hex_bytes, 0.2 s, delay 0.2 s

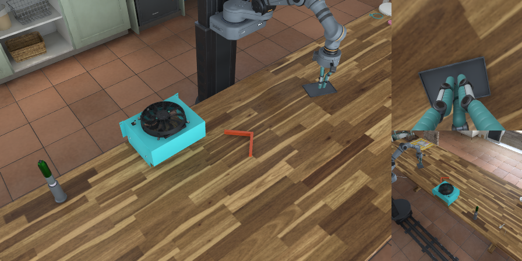R 587 1162 1401, 1 100 -1, -75 0 -66, 9. Base. Camera 1205, -3 72 69, 100 4 0

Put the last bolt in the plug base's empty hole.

6DC97074A8659555C6F37800800800
